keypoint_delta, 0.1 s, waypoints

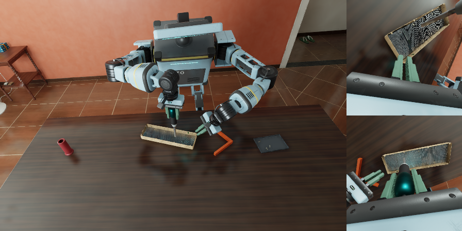R -54 675 696, 0 100 -1, -96 0 26, 34. L 72 809 700, -60 79 13, -39 -43 81, 8. Base. Camera 887, -6 69 72, 100 8 0

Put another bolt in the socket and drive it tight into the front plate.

R515490510485500504513500497 L533488499502505489516509501 B500500500
